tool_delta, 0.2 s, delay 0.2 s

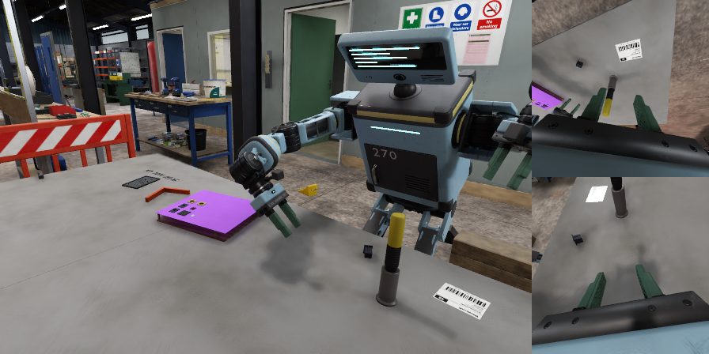R 69 414 788, 61 71 -35, -49 -1 -87, 54. L 513 230 663, -41 91 -9, 23 0 -97, 49. Base. Camera 523, 0 32 95, 100 0 0

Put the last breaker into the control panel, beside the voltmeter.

R500500500500500500500 L500500500 B498521500
